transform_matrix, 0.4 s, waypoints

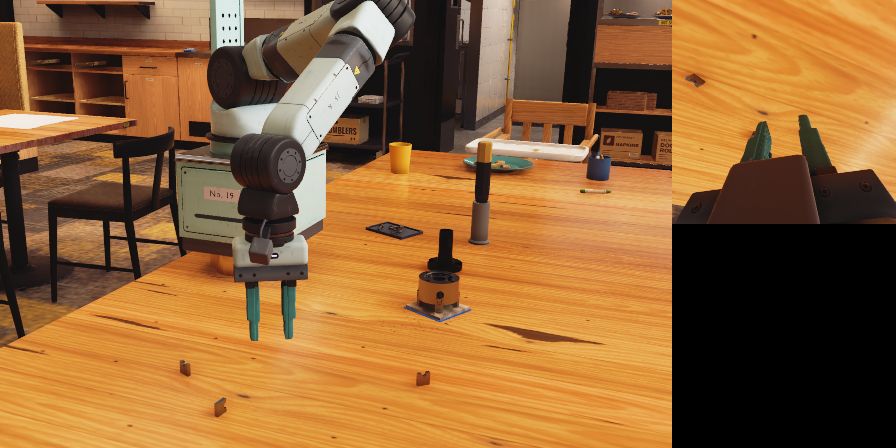R 270 -471 90, 2 -3 -100, 86 52 0, 34. Camera 705 -1314 498, -36 89 -27, 92 38 1
matrix: -0.515 0.857 0.022 0.270 0.856 0.515 -0.032 -0.471 -0.039 0.002 -0.999 0.090; gripper: 0.034

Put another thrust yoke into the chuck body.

matrix: -0.544 0.827 -0.144 0.246 0.799 0.562 0.213 -0.565 0.257 0.000 -0.966 0.042
